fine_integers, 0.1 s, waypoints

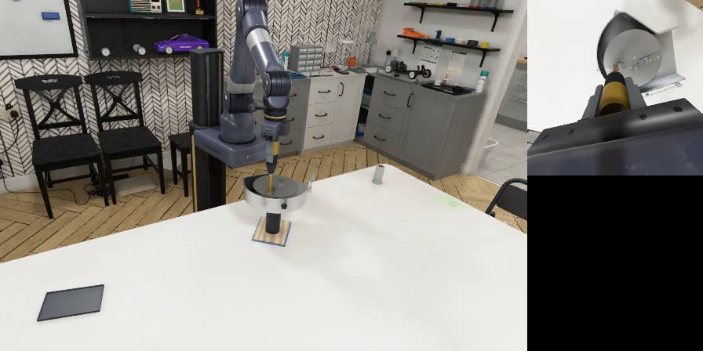R 461 -182 321, 0 0 -100, -47 88 0, 36. Base. Camera 1176 -892 776, -64 61 -46, 67 74 5
46124,-18216,32081,7599,-30468,-6,3584,0,0,0

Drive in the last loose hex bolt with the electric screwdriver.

46094,-18241,31878,7480,-30499,41,0,18,-32,2
